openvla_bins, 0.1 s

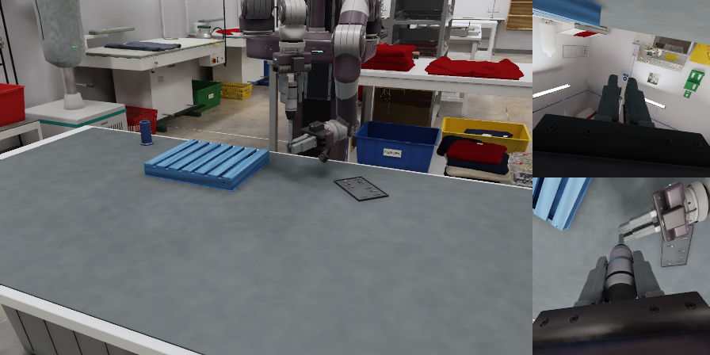R 69 -221 1250, 0 92 38, 92 -15 36, 33. L 78 -87 1312, -79 36 -50, 60 31 -74, 12. Base. Camera 532, 0 -92 -38

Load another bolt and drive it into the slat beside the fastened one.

128 127 128 128 128 128 0 129 128 128 128 128 128 33 128 128 128
